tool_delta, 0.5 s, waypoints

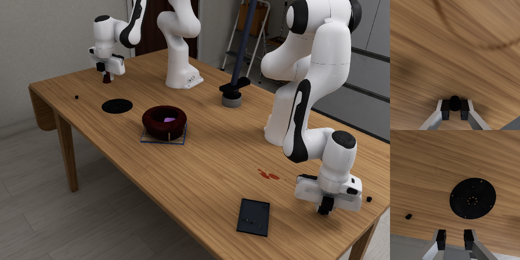R -403 720 1621, -1 100 0, 84 1 -54, 26. L 447 840 865, 0 100 0, 95 -1 -32, 15. Camera 859, 1 53 85, 100 -3 0

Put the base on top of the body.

R466558541500499485500 L500500500500500500495
